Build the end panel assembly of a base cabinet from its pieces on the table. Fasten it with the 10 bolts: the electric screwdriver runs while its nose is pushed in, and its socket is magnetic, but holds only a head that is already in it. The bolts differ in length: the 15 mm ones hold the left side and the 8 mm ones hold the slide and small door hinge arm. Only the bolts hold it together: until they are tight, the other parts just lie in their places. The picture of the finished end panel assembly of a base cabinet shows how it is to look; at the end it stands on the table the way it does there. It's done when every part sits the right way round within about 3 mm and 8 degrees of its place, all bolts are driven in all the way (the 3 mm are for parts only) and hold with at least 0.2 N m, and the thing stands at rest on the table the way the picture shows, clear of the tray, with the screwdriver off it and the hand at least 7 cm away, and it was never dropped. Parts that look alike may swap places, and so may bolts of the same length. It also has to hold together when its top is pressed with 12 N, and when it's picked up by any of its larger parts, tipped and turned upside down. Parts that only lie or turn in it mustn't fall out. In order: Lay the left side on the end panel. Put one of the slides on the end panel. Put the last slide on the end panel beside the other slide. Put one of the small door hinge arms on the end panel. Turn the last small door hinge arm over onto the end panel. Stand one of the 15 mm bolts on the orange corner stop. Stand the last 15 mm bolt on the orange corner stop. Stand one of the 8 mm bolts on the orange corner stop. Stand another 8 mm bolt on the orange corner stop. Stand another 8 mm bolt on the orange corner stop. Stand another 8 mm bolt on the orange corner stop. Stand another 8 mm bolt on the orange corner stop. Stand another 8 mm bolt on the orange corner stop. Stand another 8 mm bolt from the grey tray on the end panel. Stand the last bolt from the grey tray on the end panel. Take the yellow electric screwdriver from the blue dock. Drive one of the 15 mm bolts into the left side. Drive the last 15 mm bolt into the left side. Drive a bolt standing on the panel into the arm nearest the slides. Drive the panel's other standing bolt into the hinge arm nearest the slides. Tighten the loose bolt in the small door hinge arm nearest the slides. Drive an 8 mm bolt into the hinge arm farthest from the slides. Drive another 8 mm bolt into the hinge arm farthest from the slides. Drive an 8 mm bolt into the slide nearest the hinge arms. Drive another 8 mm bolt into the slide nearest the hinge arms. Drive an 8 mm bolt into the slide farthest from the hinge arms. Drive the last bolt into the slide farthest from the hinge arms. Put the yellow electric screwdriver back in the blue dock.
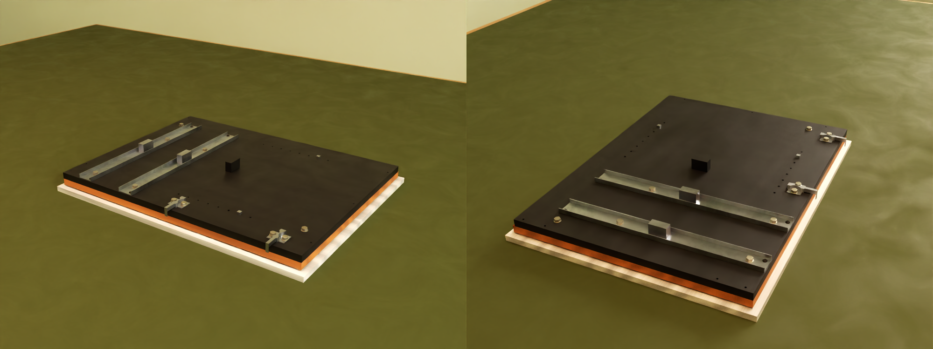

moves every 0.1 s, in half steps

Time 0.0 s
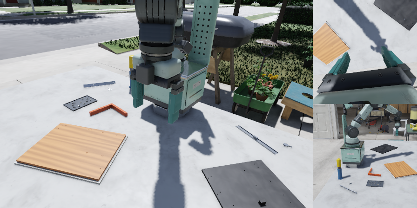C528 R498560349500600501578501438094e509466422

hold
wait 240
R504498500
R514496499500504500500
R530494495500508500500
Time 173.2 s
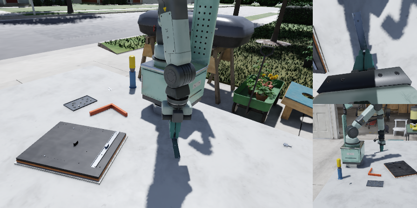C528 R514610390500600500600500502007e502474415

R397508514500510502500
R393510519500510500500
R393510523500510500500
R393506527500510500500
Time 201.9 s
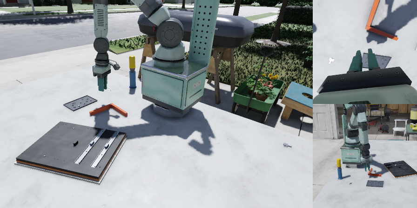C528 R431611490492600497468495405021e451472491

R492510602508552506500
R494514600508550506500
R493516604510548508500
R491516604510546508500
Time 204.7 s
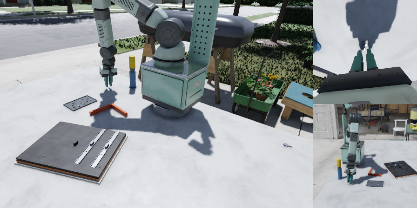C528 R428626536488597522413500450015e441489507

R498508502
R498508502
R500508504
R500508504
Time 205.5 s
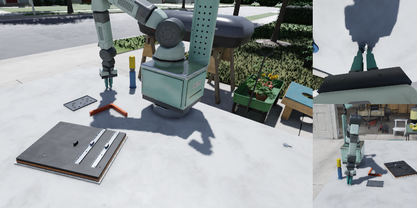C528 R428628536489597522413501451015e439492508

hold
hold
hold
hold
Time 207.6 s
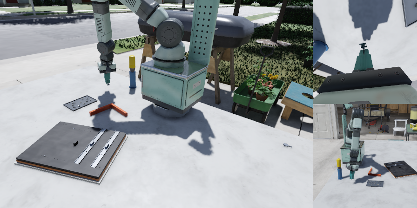C528 R428617528490597522410501456002e444481497

R492478410496520498500
R486482403496520498500
R482482399496520498500
R479486395494520498500
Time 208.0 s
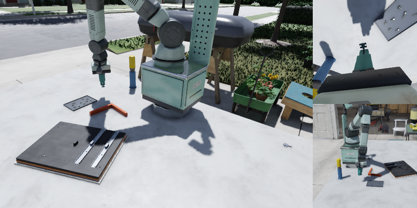C528 R426613511494598521405501468002e445477477

R481490395494520498500
R484490397496520500500
R491492393496520500500
R496498400496520500500
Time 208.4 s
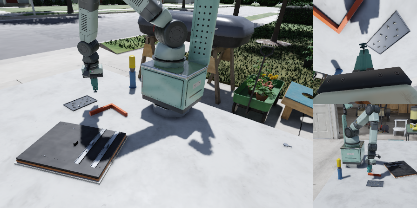C528 R422610485498598518401501484002e450477457

R502502398494520500500
R511506394494520500500
R515508393494520500500
R520510399496520500500
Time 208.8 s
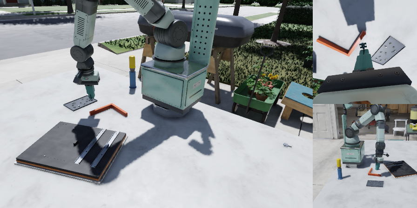C528 R424611463501599515400501500002e456479441

R526512401496520500500
R532516401494520502500
R530520405494520502500
R522522411496518500500
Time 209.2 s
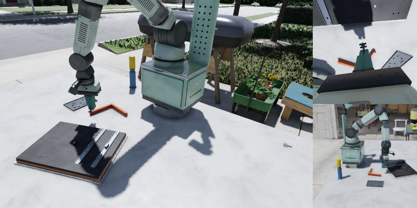C528 R430614441502599511401500515002e464483428

R515524421496516500500
R509524438496512502500
R506524456498508500500
R505522478498504500500
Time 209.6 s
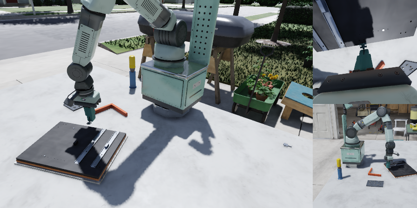C528 R432619428503599510403501524002e468489420

R504520492
R500514500
R500508500
hold
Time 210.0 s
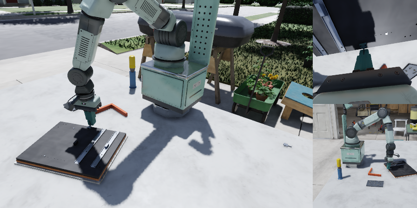C528 R433623426503600509403501525002e466491419

hold
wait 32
R498502500
R498506498500500502500
R500508498
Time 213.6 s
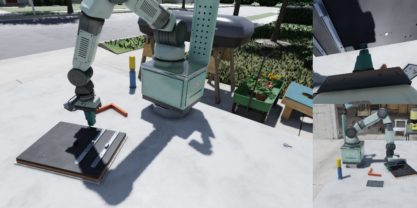C528 R432623426502600509403500525002e466491419

R500506498
hold
R500502500
R500502500
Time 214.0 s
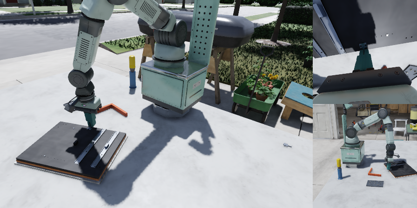C528 R432624426502600509403500525002e466492419

R500504500
R500500500
hold
hold
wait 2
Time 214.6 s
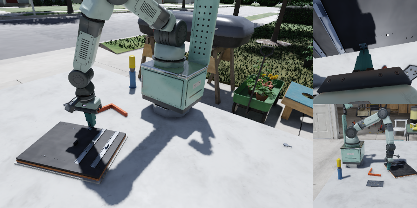C528 R433624426502600509403500525002e466492419

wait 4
R500500500500500500515
R500500500500500500513
hold
hold
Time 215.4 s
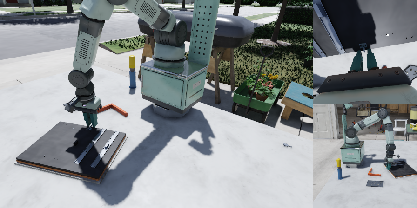C528 R433624426502600509403500525017e466492419

hold
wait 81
R500498500
R500492500
R502486500500498500500
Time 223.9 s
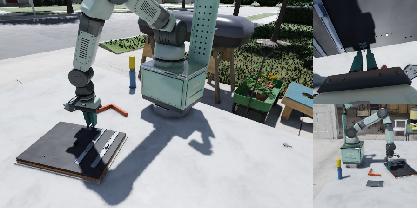C528 R433623426502600509403500525015e466491419

R512478499500494500500
R526474497500486500500
R546470494500472500500
R564472493500460500500
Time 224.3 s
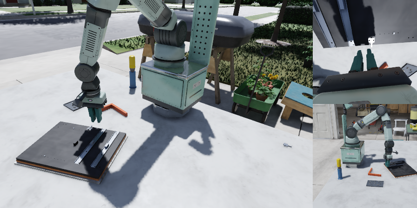C528 R440617425500600509400500509015e471485420

R584476492498448500500
R599482486498440498505
R597488478500436498500
R595492470500434500500
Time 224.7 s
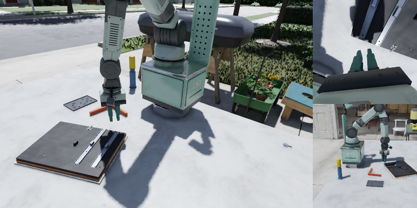C528 R460614422497600507406500465020e479476422

R594494462498434500500
R598492456498432498500
R598492454500434498500
R596492454500436498500
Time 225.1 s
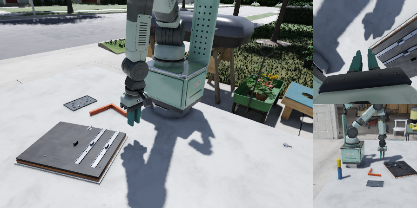C528 R481612412495600504436500424020e493473419

R598492458500436498500
R600494466500436498500
R603494473500436498500
R603496478500438498500
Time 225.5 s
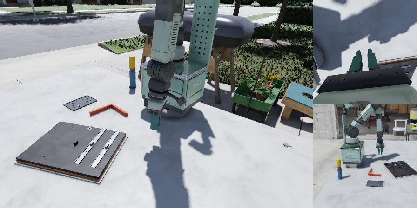C528 R503611405495600502478501402020e512472416

R605496489500440498500
R606496499498442498500
R604498507498444498500
R608500509500444498500
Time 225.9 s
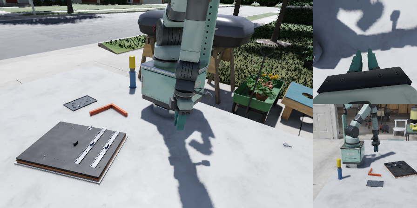C528 R526610405496600499522500402020e528471418

R605502515502444498500
R603504519500446498500
R603504517500444498500
R598502512500444500500
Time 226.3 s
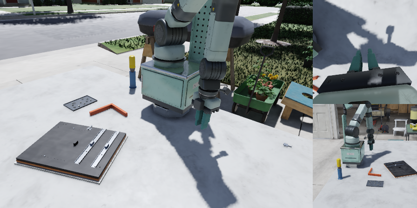C528 R548611408497600498560500420020e545472423

R600504512502442500500
R602506508502440498500
R600506496500440498500
R601506488500438498500
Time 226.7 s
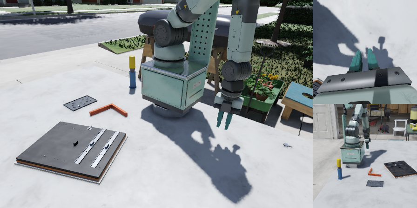C528 R569612409498600498589501454020e560474429

R601506490502438500500
R604506493502436500500
R603508490502438500500e530528499
R603510488500438498500
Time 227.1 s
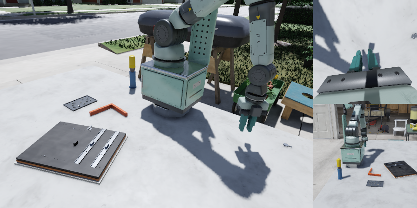C528 R589613407499600499600501494020e568480431

R605510489500436498500
R605508489502436500500
R607508487502436500500
R609508487500436500500
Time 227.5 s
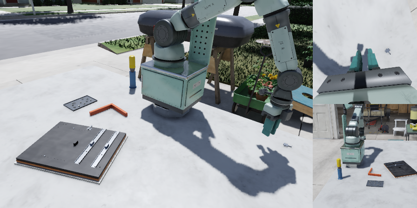C528 R612615404499600500591501541020e574489429

R607508487500436500500
R597508490500442500500
R584516492500450500500
R568524493500460500500
